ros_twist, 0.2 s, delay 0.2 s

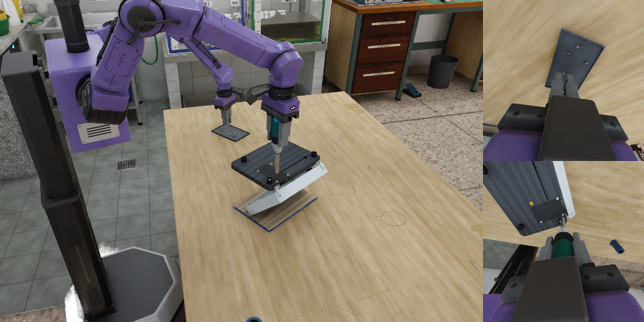R 470 -443 317, -3 0 -100, 17 -98 -1, 35. L 578 164 67, 4 -2 -100, 85 53 3, 8. Base. Camera 7 -1210 827, 35 76 -55, 90 -43 -1

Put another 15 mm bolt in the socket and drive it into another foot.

right_twist: {linear: {x: 0.000, y: 0.000, z: 0.000}, angular: {x: 0.00, y: 0.00, z: 0.00}}
right_gripper: {position: 0.001}
left_twist: {linear: {x: 0.000, y: 0.000, z: 0.000}, angular: {x: -0.01, y: 0.02, z: 0.08}}
left_gripper: {position: 0.009}
cmd_vel: {linear: {x: 0.000, y: 0.000}, angular: {z: 0.00}}
